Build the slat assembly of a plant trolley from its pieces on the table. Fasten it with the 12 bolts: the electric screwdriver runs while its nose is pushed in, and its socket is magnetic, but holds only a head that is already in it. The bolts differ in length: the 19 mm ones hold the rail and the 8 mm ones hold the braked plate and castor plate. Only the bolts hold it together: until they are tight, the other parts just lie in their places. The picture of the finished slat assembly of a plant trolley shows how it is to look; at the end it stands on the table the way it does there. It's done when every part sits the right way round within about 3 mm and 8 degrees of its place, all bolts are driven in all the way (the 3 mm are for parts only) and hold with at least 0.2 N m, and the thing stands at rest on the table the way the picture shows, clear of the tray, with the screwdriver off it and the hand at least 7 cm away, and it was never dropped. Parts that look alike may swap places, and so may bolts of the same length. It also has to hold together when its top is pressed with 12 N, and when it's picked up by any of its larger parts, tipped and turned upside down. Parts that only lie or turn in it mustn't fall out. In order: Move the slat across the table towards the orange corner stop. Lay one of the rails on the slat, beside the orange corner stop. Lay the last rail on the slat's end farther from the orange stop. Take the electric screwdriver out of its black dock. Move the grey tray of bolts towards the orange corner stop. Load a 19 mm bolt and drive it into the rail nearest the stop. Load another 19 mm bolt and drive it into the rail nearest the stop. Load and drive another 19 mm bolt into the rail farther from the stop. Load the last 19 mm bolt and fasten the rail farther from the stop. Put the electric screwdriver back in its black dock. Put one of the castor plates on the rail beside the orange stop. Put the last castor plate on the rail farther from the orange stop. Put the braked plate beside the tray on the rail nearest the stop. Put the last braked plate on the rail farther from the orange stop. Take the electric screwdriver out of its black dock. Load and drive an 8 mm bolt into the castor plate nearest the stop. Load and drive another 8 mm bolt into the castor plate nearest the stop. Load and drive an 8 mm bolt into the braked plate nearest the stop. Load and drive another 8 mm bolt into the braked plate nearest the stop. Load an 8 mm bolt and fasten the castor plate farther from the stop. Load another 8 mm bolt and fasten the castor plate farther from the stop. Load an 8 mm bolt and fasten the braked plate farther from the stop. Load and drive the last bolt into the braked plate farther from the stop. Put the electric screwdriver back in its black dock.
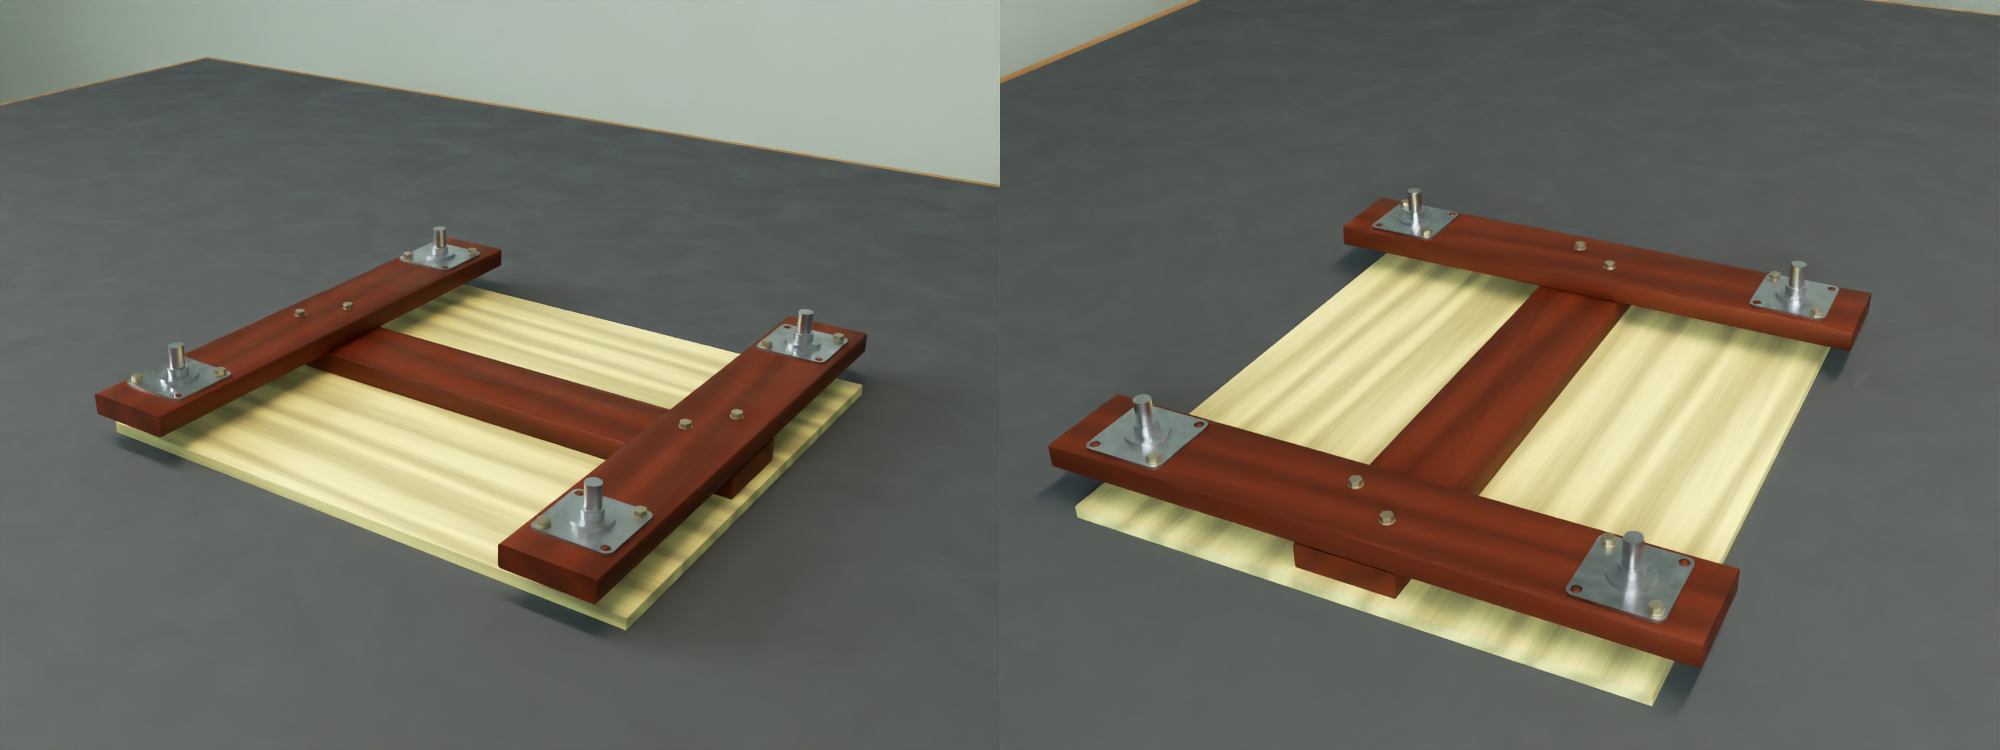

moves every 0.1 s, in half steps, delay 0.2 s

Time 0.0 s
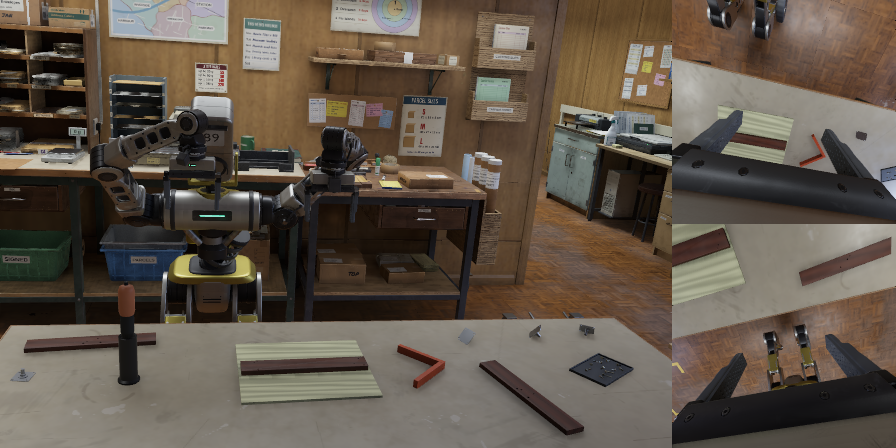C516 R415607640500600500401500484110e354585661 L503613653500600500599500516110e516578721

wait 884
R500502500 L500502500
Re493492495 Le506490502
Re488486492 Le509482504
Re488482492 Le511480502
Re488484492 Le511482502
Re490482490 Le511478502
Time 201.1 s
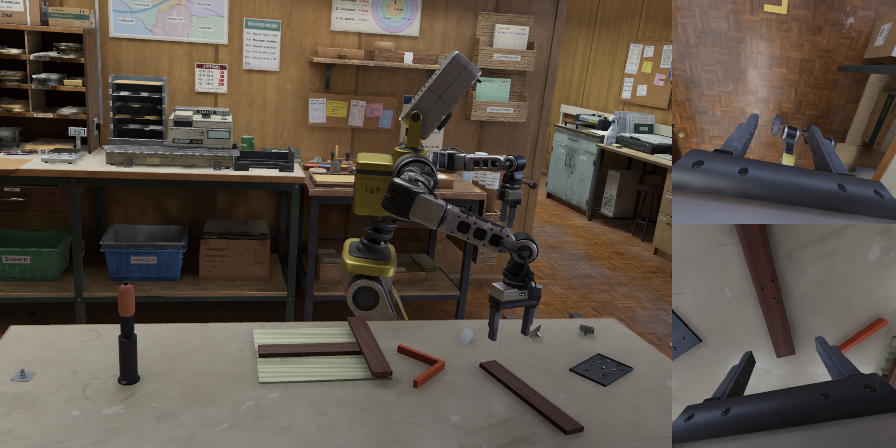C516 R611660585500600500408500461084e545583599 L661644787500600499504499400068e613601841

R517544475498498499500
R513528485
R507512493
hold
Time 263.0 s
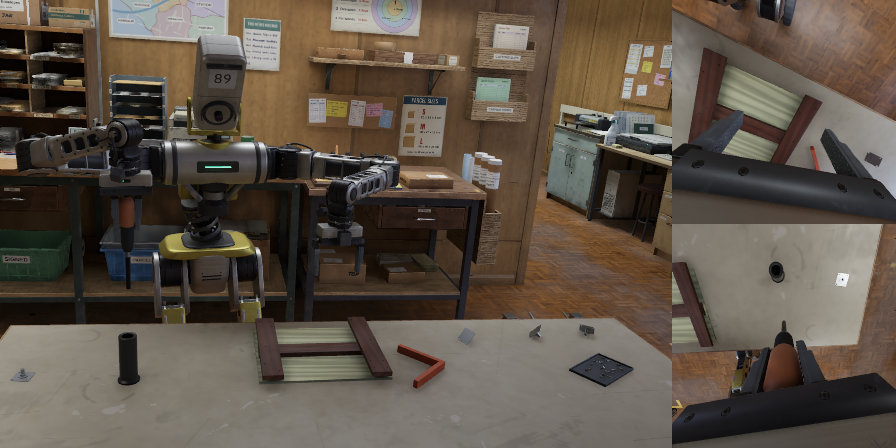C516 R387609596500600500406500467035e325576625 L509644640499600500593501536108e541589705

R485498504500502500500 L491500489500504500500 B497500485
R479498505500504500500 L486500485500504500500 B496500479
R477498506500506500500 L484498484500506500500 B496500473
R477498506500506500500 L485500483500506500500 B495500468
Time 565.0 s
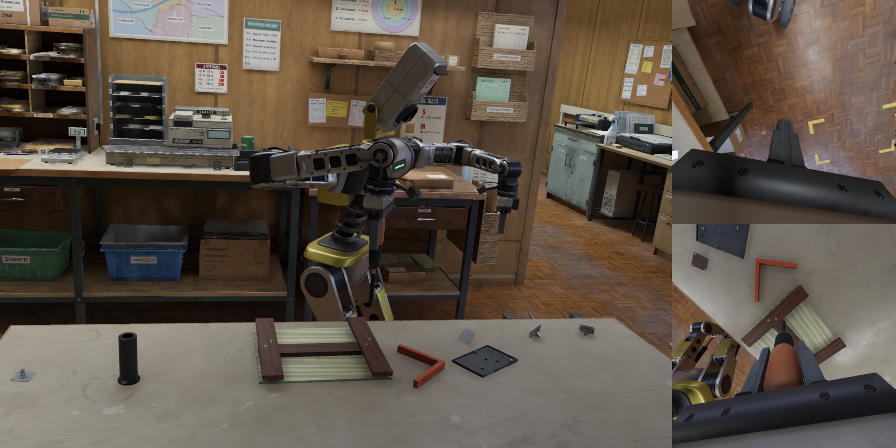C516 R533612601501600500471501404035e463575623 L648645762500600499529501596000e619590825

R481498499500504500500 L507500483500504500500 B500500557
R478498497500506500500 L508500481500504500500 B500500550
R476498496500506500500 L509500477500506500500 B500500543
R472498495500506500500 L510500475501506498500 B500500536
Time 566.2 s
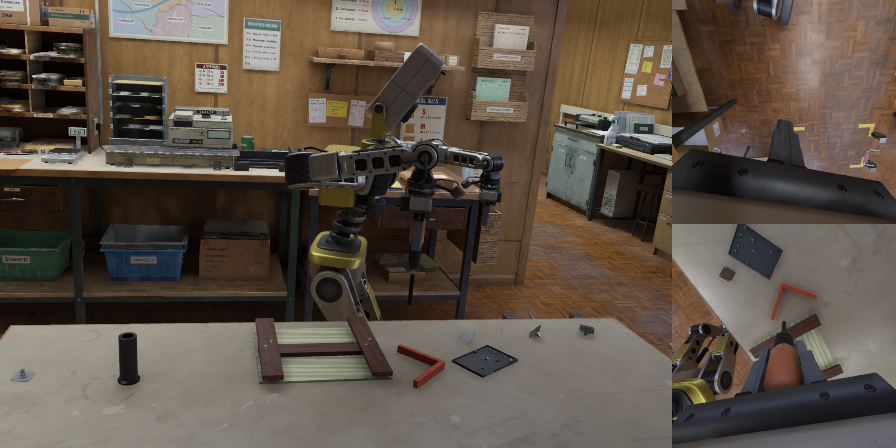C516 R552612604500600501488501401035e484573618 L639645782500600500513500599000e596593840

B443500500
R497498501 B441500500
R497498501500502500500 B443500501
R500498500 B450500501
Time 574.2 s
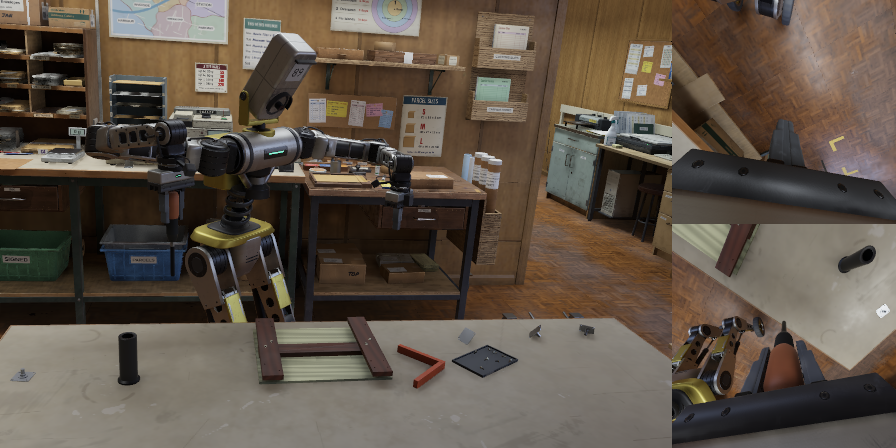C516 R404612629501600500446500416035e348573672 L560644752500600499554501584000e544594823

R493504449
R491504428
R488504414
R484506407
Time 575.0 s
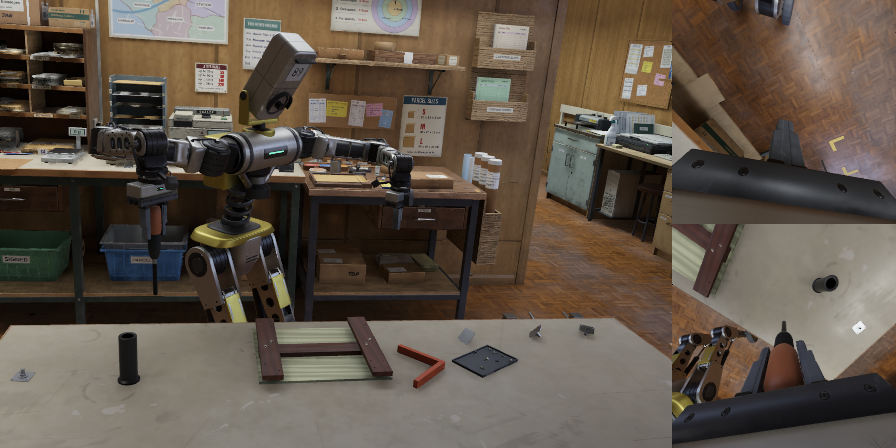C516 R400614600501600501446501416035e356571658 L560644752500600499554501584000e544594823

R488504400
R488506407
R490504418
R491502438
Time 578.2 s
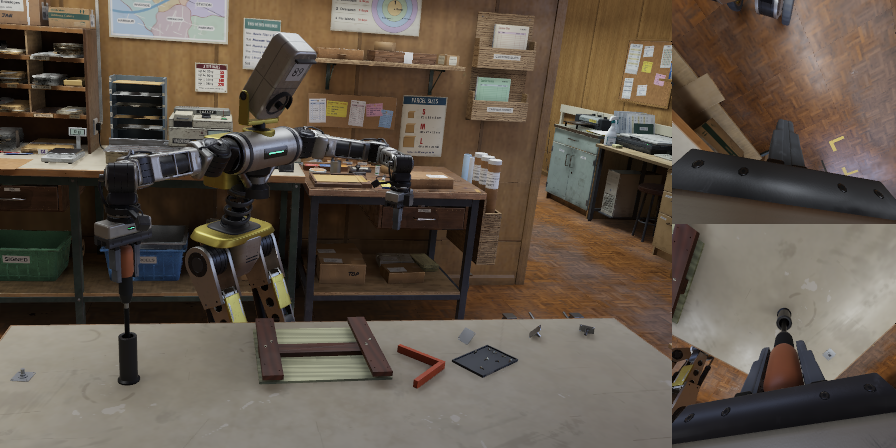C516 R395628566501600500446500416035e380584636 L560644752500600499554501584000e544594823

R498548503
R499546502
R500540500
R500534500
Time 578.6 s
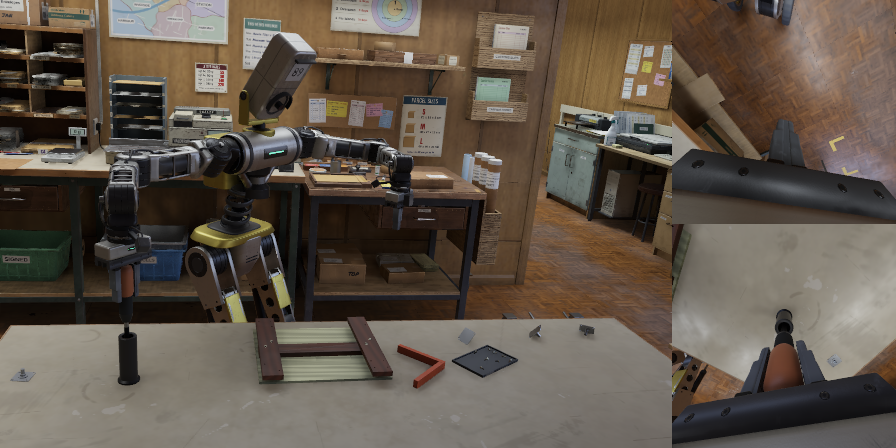C516 R394639566501600500446500416035e378583637 L560644752500600499554501584000e544594823

R500524500
R500516500
R501514498
R501516498
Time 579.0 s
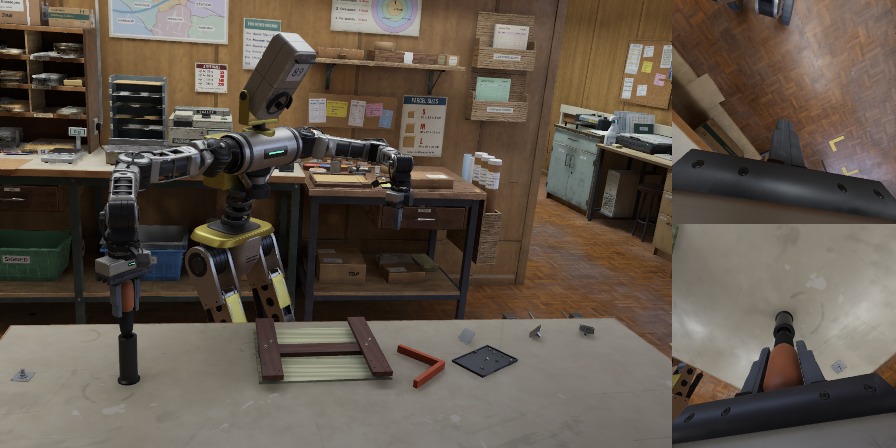C516 R394647566501600500446500416035e379584636 L560644752500600499554501584000e544594823

hold
hold
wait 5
R502514497
R502508497
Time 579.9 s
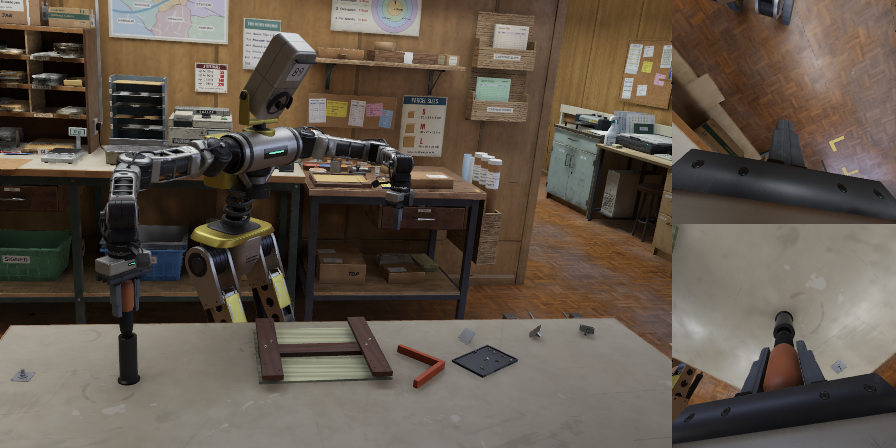C516 R394647566501600499445500416035e379584636 L560645752500600499554501584000e544594823

R503500495
R503494495
R502490497
hold
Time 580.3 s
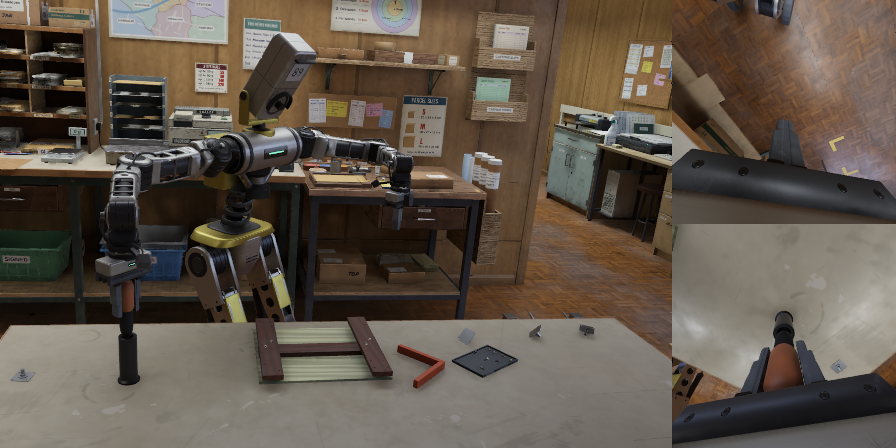C516 R395647566501600500446500416035e379585636 L560644752500600499554501584000e544594823

R500502500
R501514498
R502516501
R499510502
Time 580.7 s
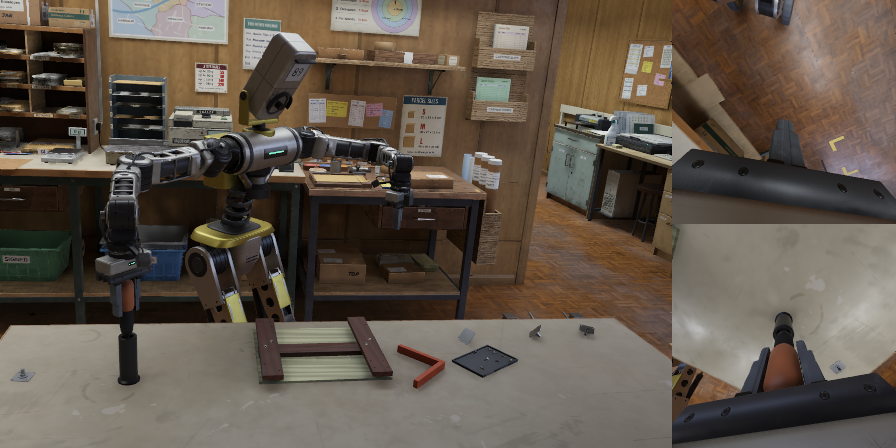C516 R395647565501600500446500416035e380585636 L560644752500600499554501584000e544594823

hold
R500500500
hold
hold
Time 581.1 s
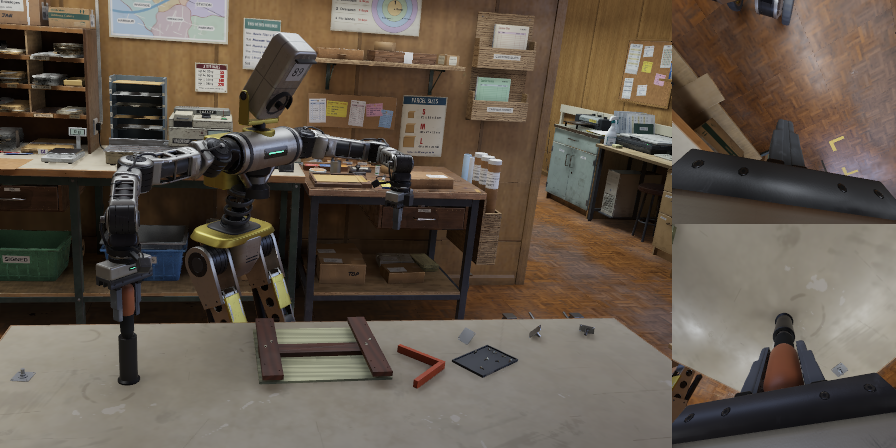C516 R395649565501600500446500416035e380586636 L560644752500600499554501584000e544594823

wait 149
R497498501500500500507
hold
R499500502500500500530
hold
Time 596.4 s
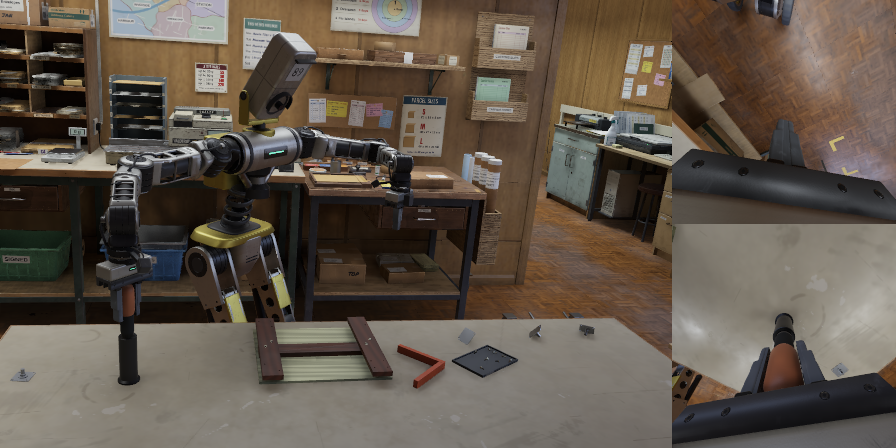C516 R395649565501600500446501416035e380586636 L560644752500600499554501584000e544594823

hold
hold
R501500498
R501492498
R498480499
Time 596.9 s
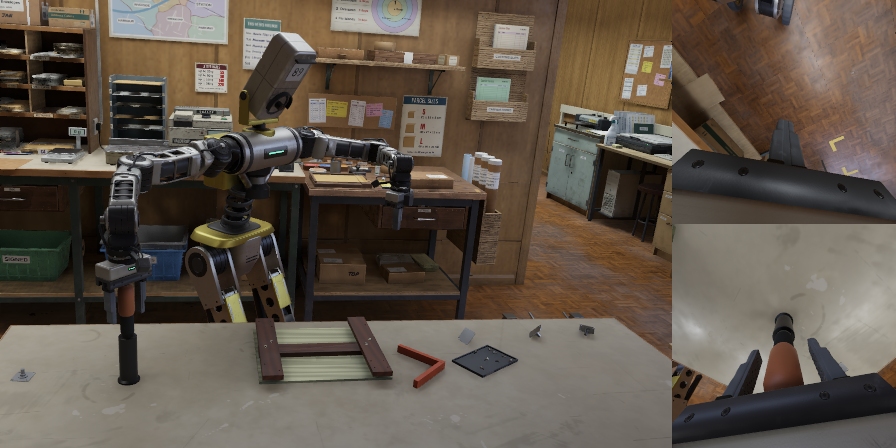C516 R395649565501600500446500416065e380585636 L560644752500600499554501584000e544594823

R498460499
R498442499
R500426500
R503420502
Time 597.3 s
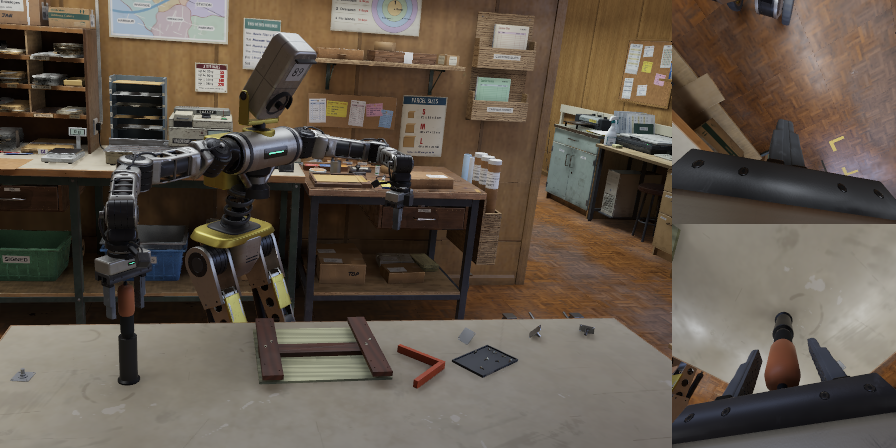C516 R395644565501600500446501416065e380585636 L560644752500600499554501584000e544594823

R515428513
R529440525
R546458539
R560474551e474488516
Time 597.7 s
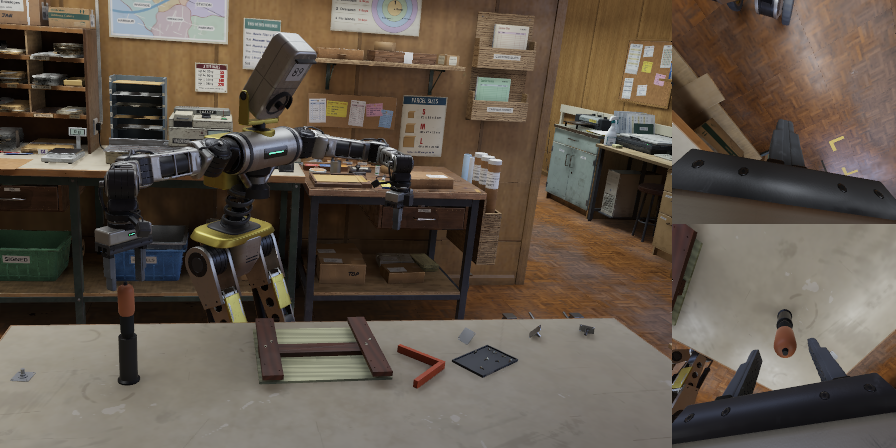C516 R396628566501600500446501416065e379583636 L560644752500600499554501584000e544594823

R574488562502500501500
R582494568
R584500572
R581504572
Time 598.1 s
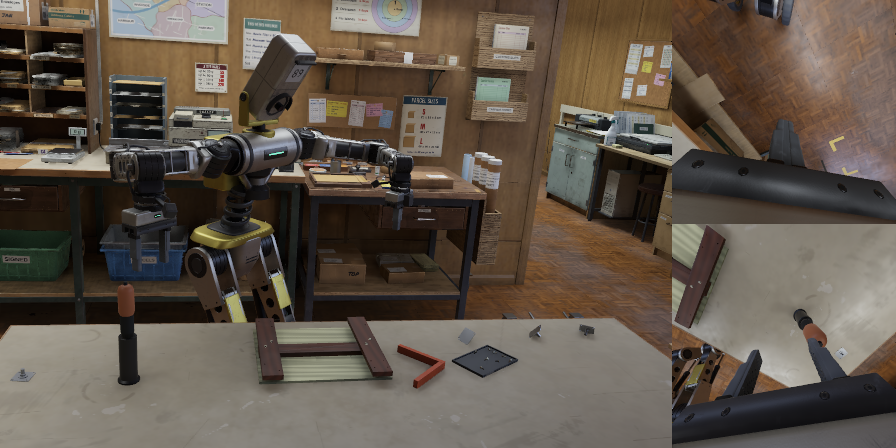C516 R408622576501600499446500416065e374580639 L559645752500600499554501584000e544594823

R581508570
R580510567
R580512564
R578510563
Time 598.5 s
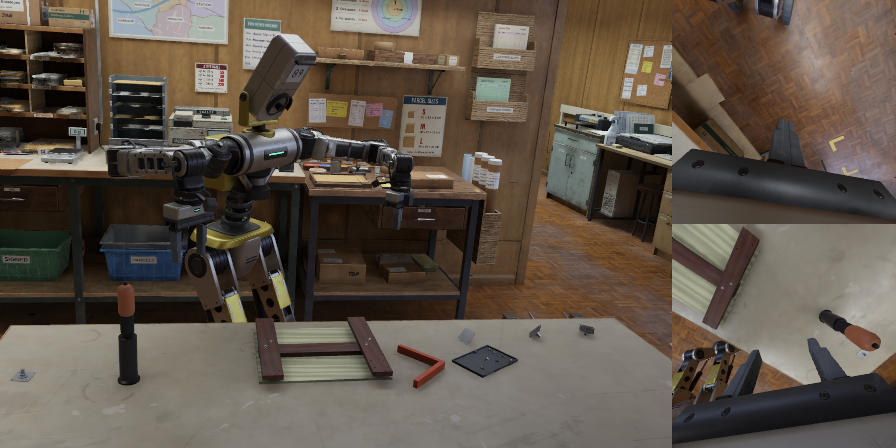C516 R426622591500600499446500416065e373579640 L560644752500600499554501584000e544594823

R577514565
R574518565e536520479
R573520564
R574522562e549526478
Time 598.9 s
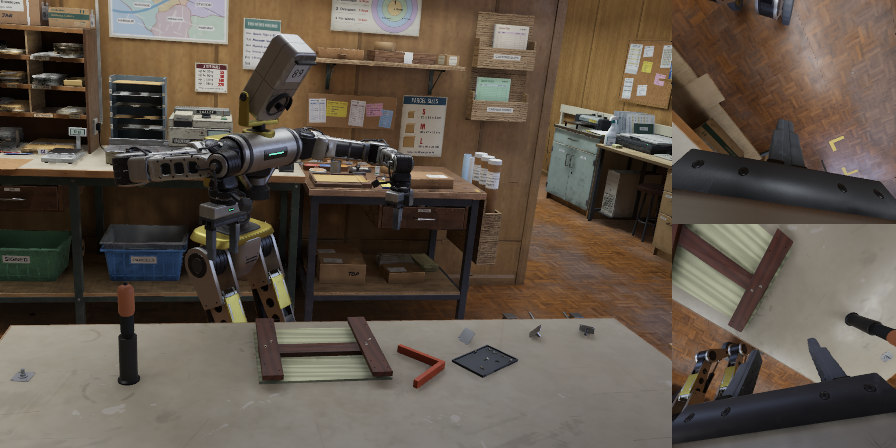C516 R442625605500600500446500416065e378583637 L560644752500600499554501584000e544594823

R576524559
R579524559e566532477
R576530559502500501500
R574534562
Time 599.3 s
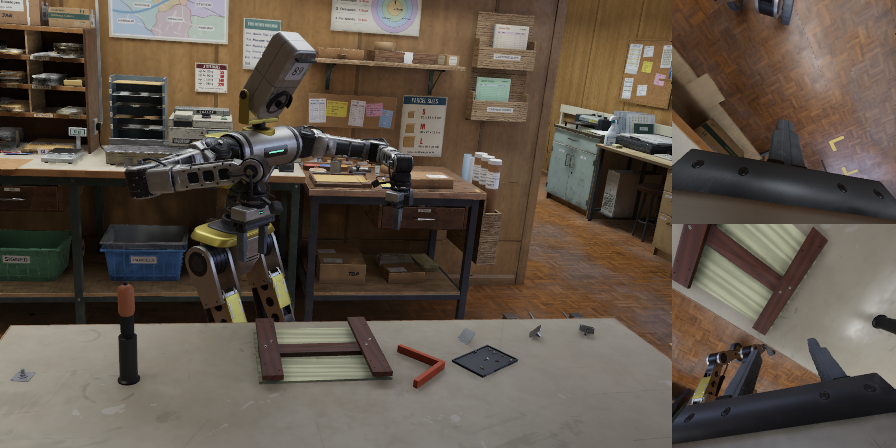C516 R458629619501600500446500416065e389589632 L560644752500600499554501584000e544593823

R573540564
R573540564
R567536558
R558532549
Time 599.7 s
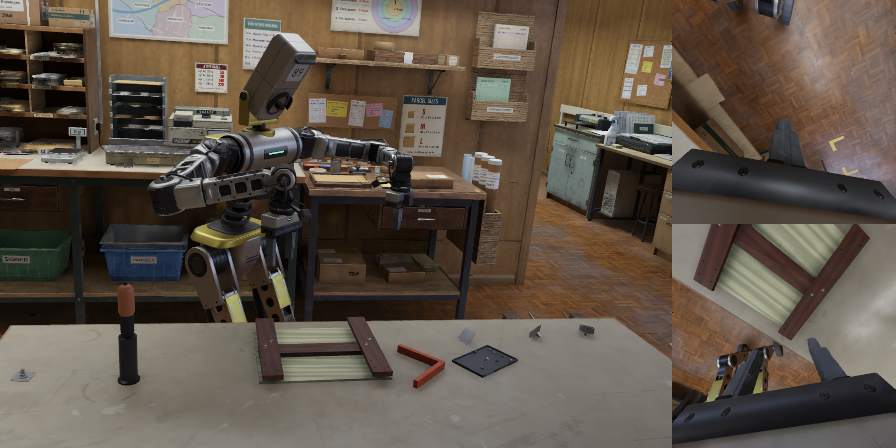C516 R474636632500600501446500416065e404597629 L560644752500600499554501584000e544594823

R544522535
R530514523
R515506510
R505502503
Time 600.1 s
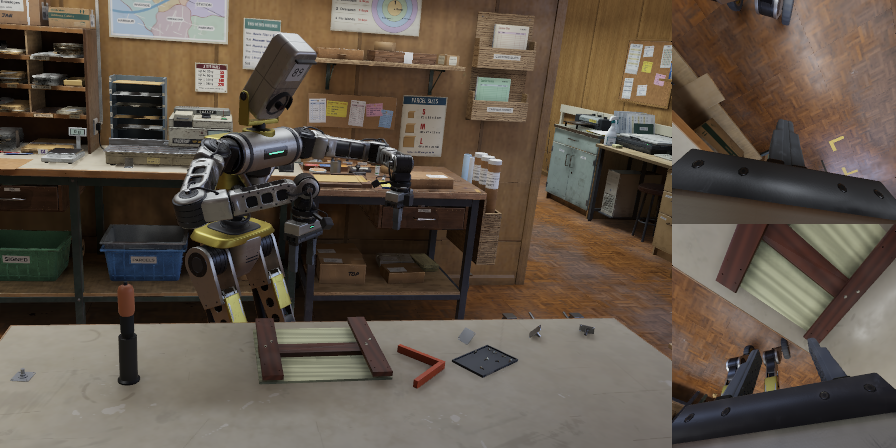C516 R487643642500600501446500416065e418604629 L560644752500600499554501584000e544594823

hold
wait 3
B501500502
R505500503500498500500e504494498 L500500507500498500500 B507500509
R519500508500496500500 L501500520500496500500 B517500522
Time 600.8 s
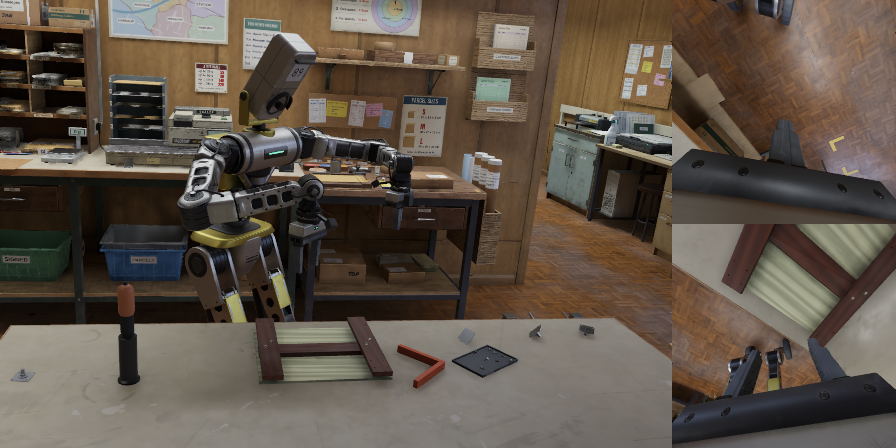C516 R489644644500600501446501416065e420605630 L560644752500600499554501584000e544594823

R534500514500492500500 L501502534500492500500 B529501537
R543500522500488500500 L501502544500488500500 B539502550
R542500527500488500500 L496502548499488502500 B546503560
R536500525499490502500 L492502543499490502500 B552503568
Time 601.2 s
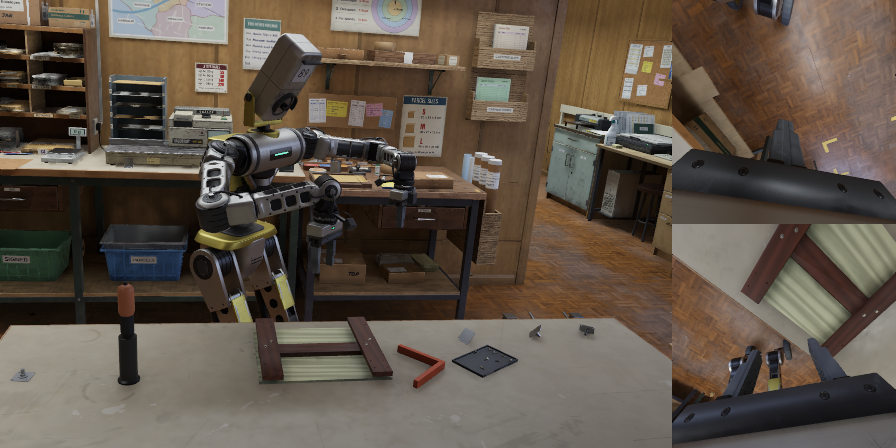C516 R505644646500600501454501411065e437604626 L564644760500600499546501589000e544593829

R527500521499492502500 L490500532500492500500 B555503573
R520500516500494500500 L493500522502494501500 B557504575
R512500511 L494500515502496501500 B556504574
R504500505 B553504570
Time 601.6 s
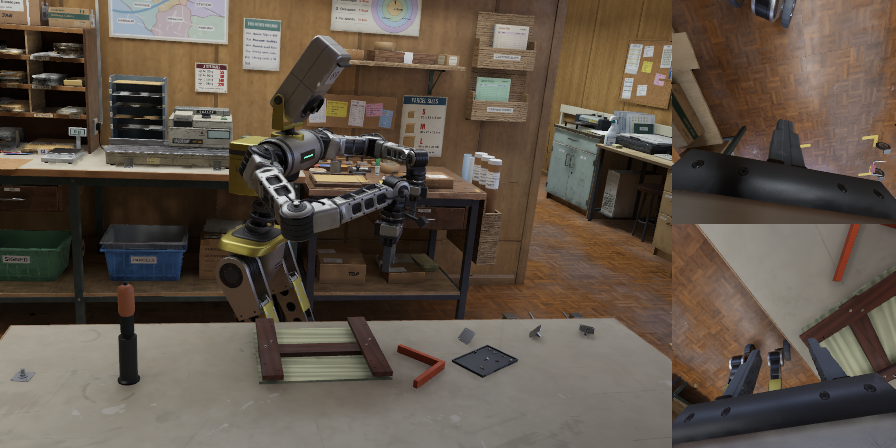C516 R550644658499600501479500402065e490605623 L577644784501600499520501598000e540592846

R495500497 L502500497500502500500 B548503563
R489500488499502497500 L507500486500504500500 B541502554
R484500477501506498500 L514500476500506500500 B532501543
R480498469500510500500 L520498470500508500500 B522501530
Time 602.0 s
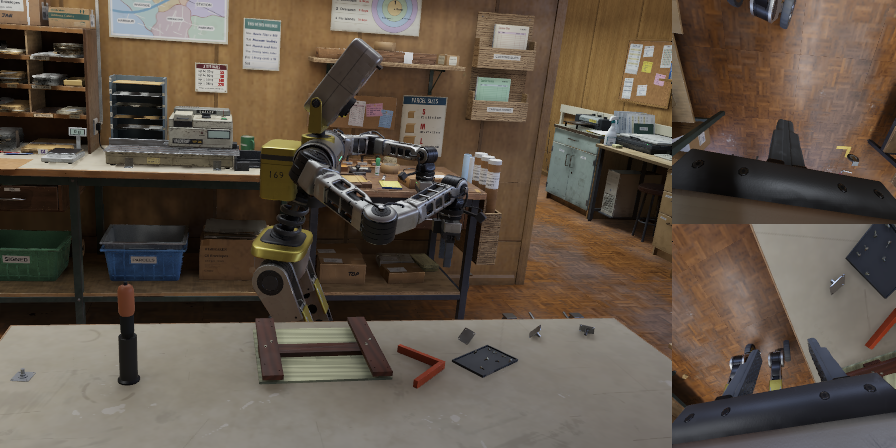C516 R590644675499600500502500400065e538606628 L588644804500600499498501600000e538592856

R474498463500512500500 L524498465500512500500 B511500515
R473500458500512500500 L527498460500512500500 B507500504
R475500459500510500500 L523498460501510498500 B515500499
R485500473500508500500 L519500472501508498500 B531500499
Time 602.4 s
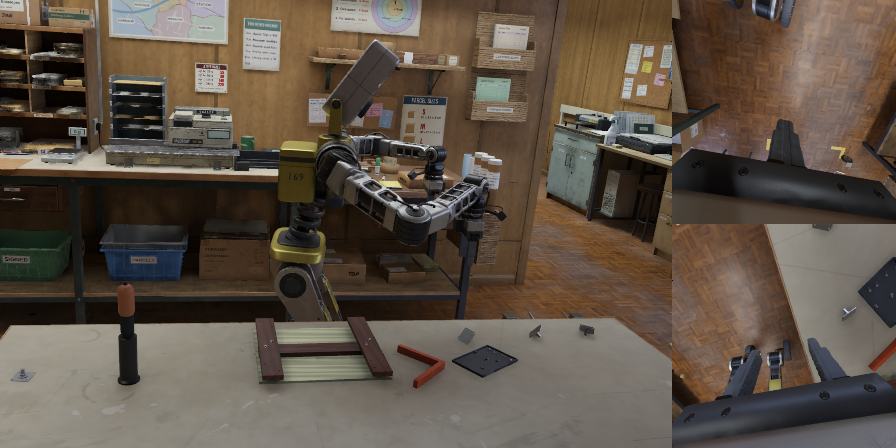C516 R602644679500600500505500400065e553605628 L596645808500600499495501600000e543593857

R496502488 L515504489 B545500499
L508504496 B555500499
R501500498 B559500500
B558500500
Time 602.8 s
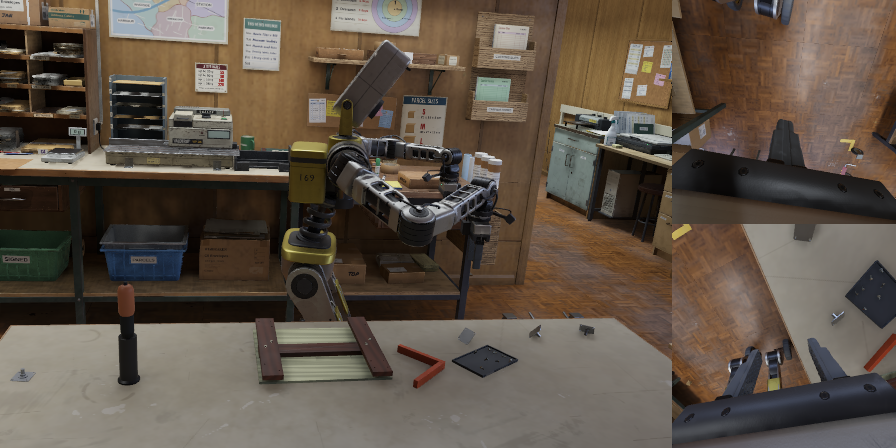C516 R610644672500600500499500400065e559604623 L612644801500600500501500600000e561594853

B551500500
B541500499
B527500499
B512500499
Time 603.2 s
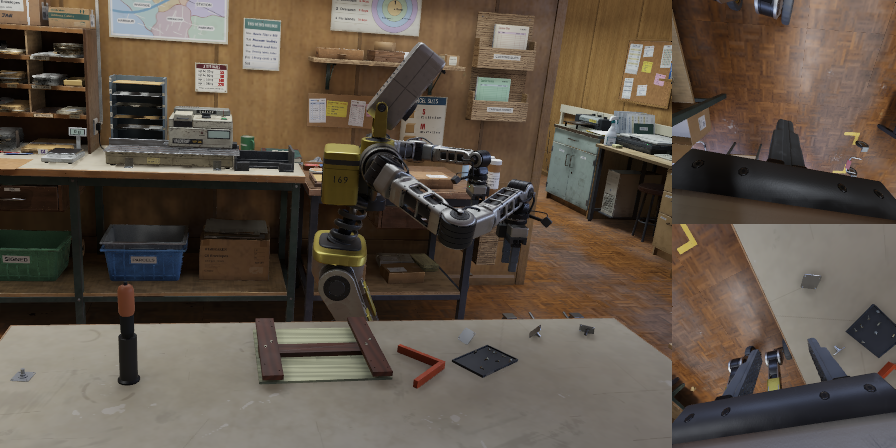C516 R634644672500600500499500400065e583604623 L636645801500600500501500600000e586594852

R495498497 L498498496 B502500496
R491498492500502500500 L501498491498502499500 B499500488
R488500482500506500500 L510498482500506500500 B500500478
R484502474500508500500 L516500472500508500500 B501500468
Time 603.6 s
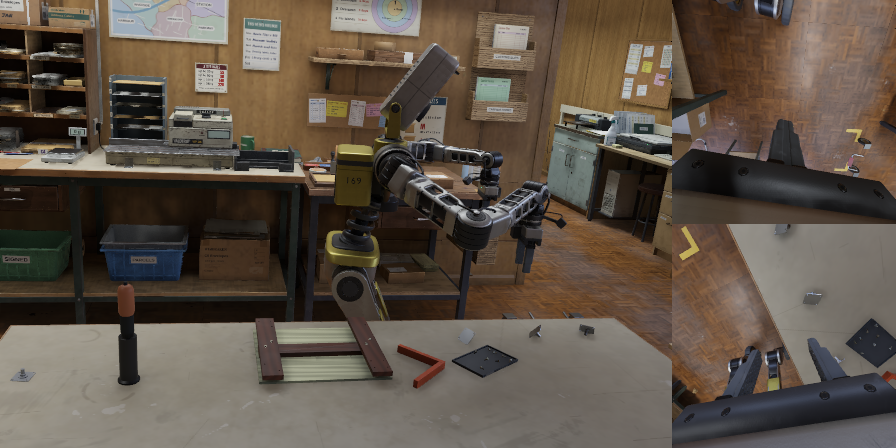C516 R641644671500600500498500400065e590604622 L644645800500600499501501600000e594594852

R479502471500508500500 L517500468500508500500 B502500459
R479500471500508500500 L515500467500508500500 B503500451
R479500474500508500500 L513500467500508500500 B503500443
R477500477500508500500 L510500468500508500500 B503500436
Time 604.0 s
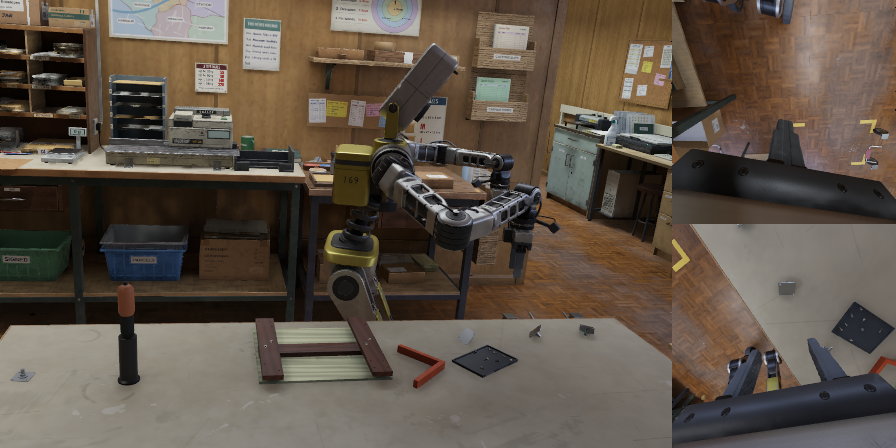C516 R631644657500600500484500401065e574603615 L651644785500600499515501599000e608595842

R477500480500506500500 L508498471500508500500 B503500431
R480500484500506500500 L505498475500506500500 B503499426
R482500488 L505500479500504500500 B503499422
R482500490500504500500 L501500481501504498500 B503500419
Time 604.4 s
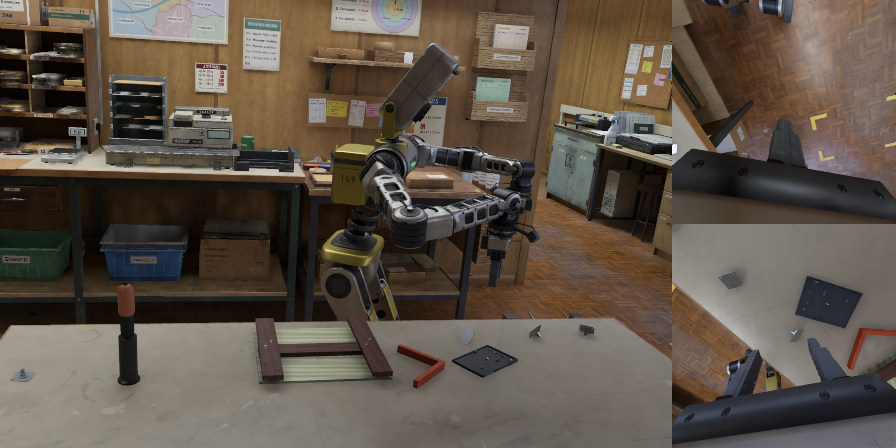C516 R610644637500600500461500408065e545601608 L661644755499600499539501592000e631596821

R489500495500504500500 L499500487 B504500418
R494500498 L500500493498502499500 B504500418
R497500498 B503500419
R498500499e498492499 L500500500 B503500421
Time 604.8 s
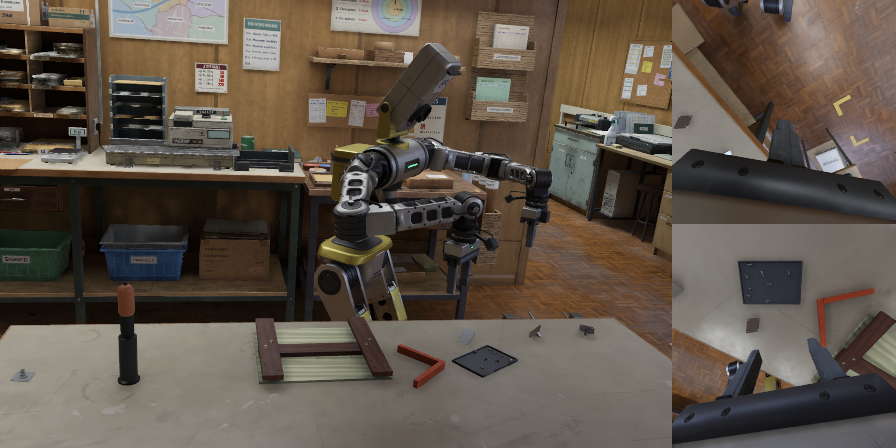C516 R582644620500600500438500422065e511599609 L663644721500600500562500579000e651596792

R503500502 L501500506 B503500425
R509500501500498500500 L503500509500498500500 B503500429
R514500500500496500500 L505500513500496500500 B503499435
R519498501500496500500 L506500516500496500500 B503499441
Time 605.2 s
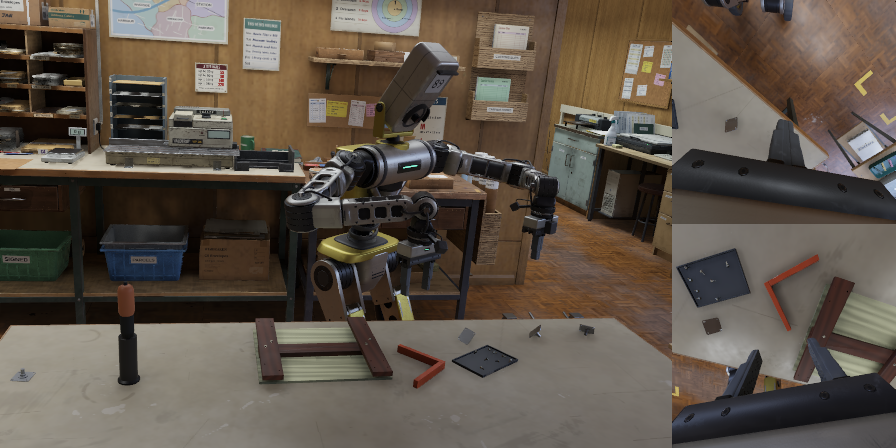C516 R555644613500600500421500439065e483598619 L657644692500600499579501561000e662596764

R523500501500494500500 L510500521500494500500 B502500448
R526500501500494500500 L512500525500494500500 B501500456
R530500501500494500500 L515500527500492500500 B501500465
R534500499500492500500 L517500528500492500500 B501500474
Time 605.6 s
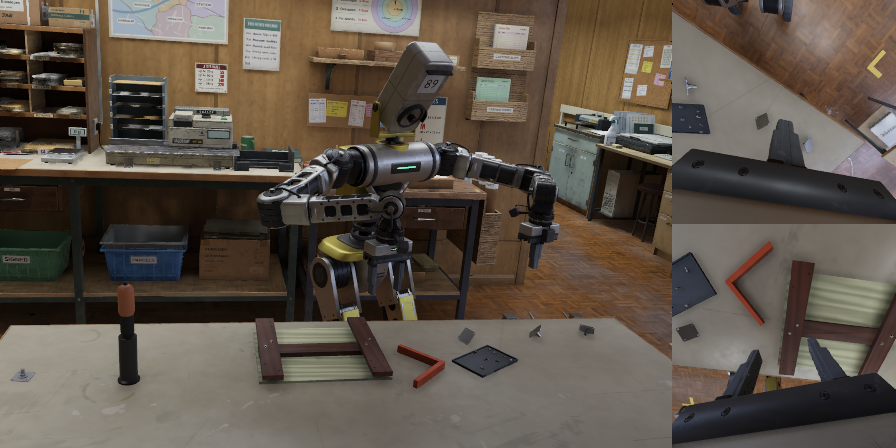C516 R537644611500600500413501451065e467600628 L650644673499600499587501549000e666596744

R536500498500492500500 L517500531500492500500 B501500484
R537500499500492500500 L518500534500492500500
R536500500500492500500 L517500531500492500500
R529500500500492500500 L515502525500494500500
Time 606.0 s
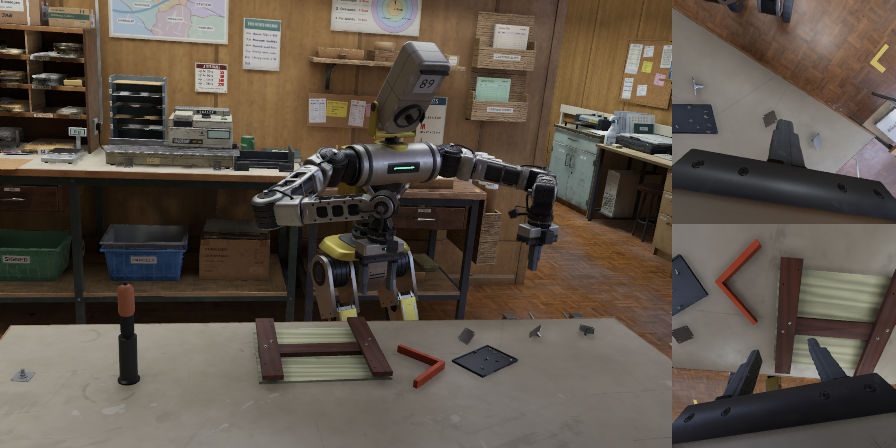C516 R534644611501600500411501454065e466602631 L648644670500600499588501547000e669595740

R517500500 L507500514500496500500
L503500507
hold
hold
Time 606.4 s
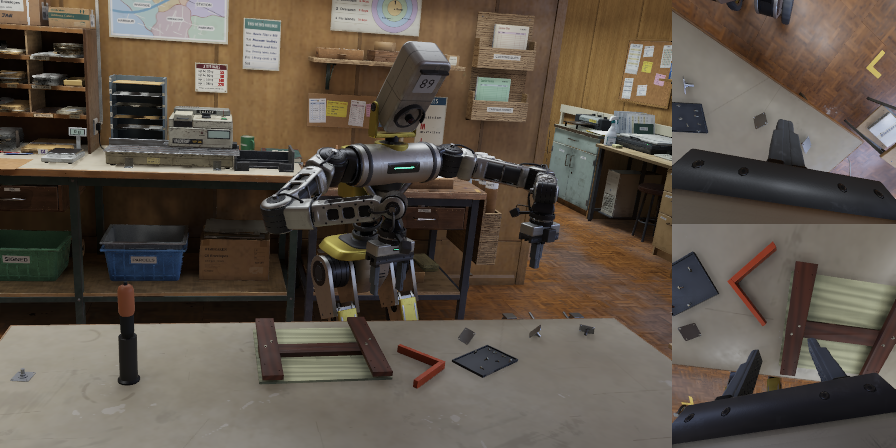C516 R540644611501600501414501449065e471604629 L651644676500600499586501551000e669595746

hold
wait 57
L499502497500498500514
L498510492500494500507
L498520482500486500516
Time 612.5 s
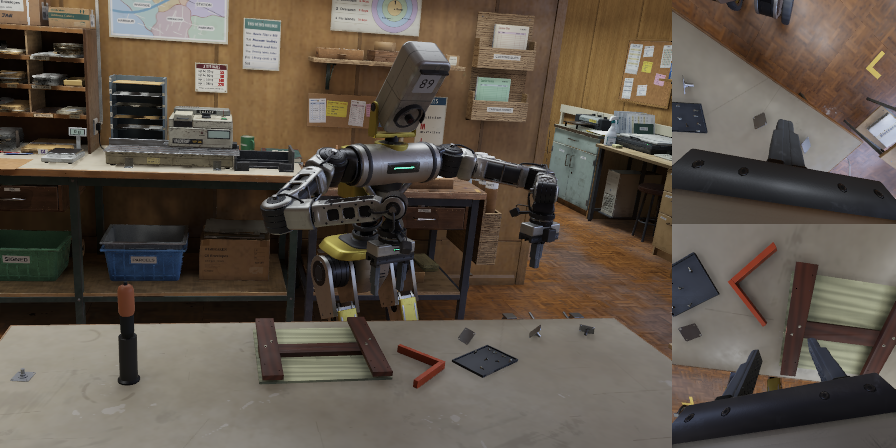C516 R540644611501600500414501449065e471604629 L651645676500600499586501551000e669595746

L499534470500476500500
L497548459500466500533
L493562449500458500500
L492568444500454500531
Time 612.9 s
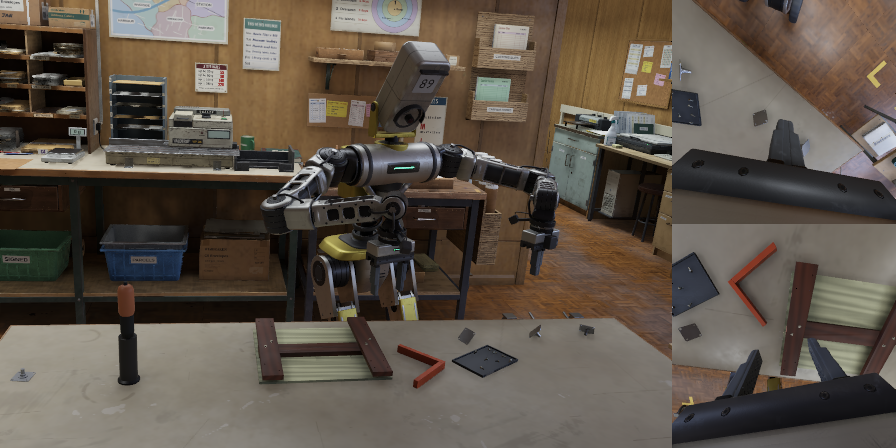C516 R540644611501600500414501449065e471604629 L651650671500600499578501562003e669597742

L495570441498452499500
L496566442498454499512
L497558447498460499500
L498546457500468500504
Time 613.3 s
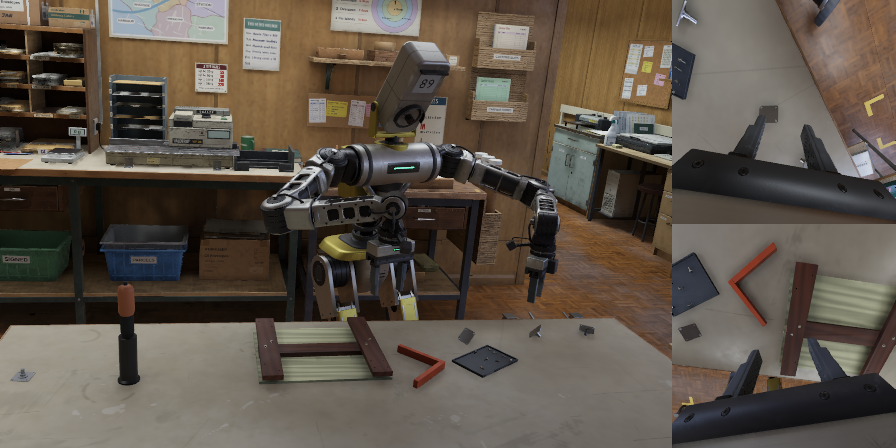C516 R540644611501600500414501449065e471604629 L649665659500600500553500585061e665604731

L498530472500478500500
L497518486498488499500
L499508494498494499500
hold
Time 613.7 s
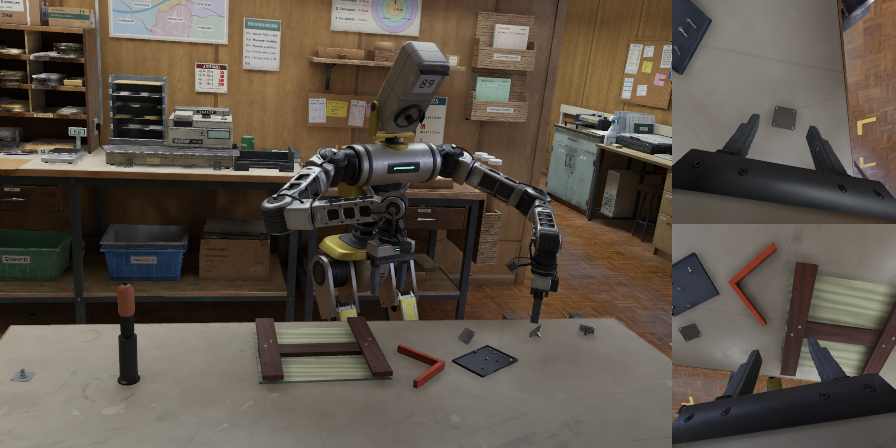C516 R540644611501600500414501449065e471604629 L649673651500600500534500594066e660609722

hold
hold
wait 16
L503502499
L504508501
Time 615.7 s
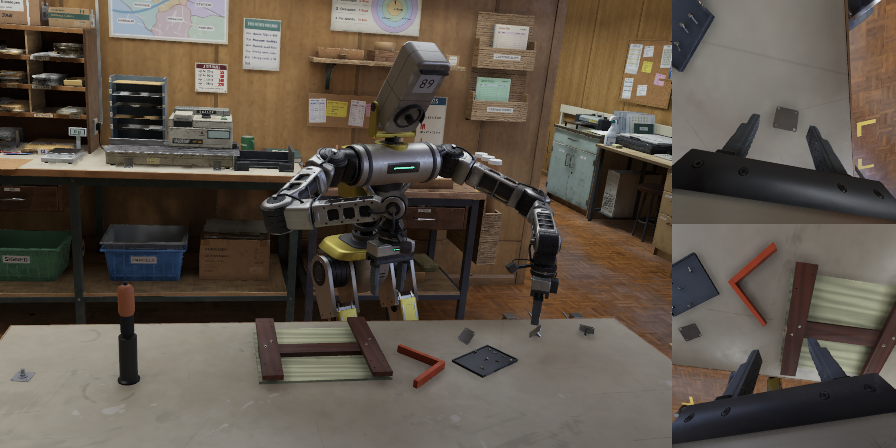C516 R540644611501600500414501449065e471604629 L649674650500600499533500595066e659609721

L509518501500502500500
L511530502
L509536501
L504538501
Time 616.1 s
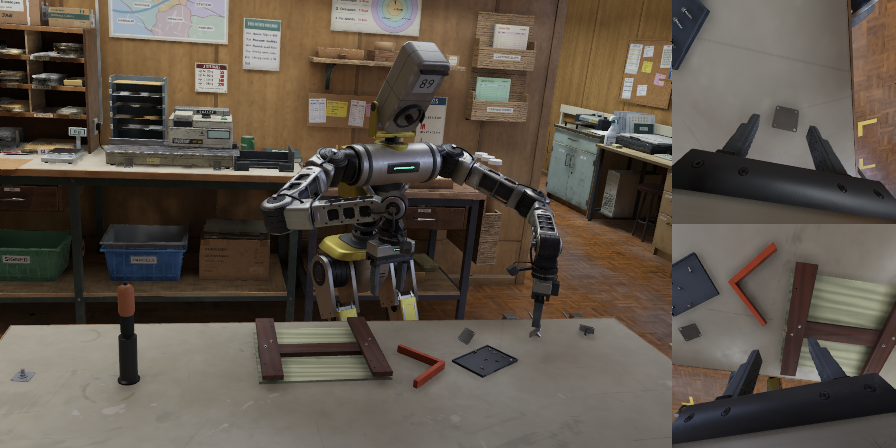C516 R540644611501600500414501449065e471604629 L650676651500600499533500594066e659610722

L504530501
L503518499
L500508500
hold
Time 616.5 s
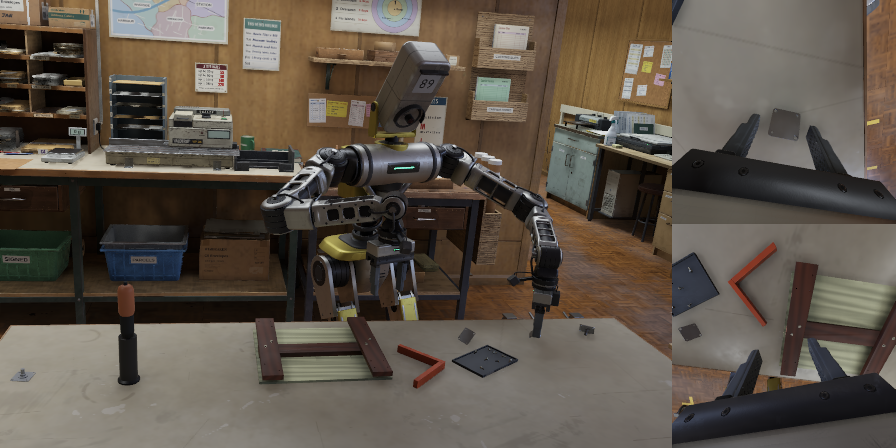C516 R540644611501600500414501449065e471604629 L651683651500600500533500594066e658613721

hold
L500500500500500500467
hold
hold
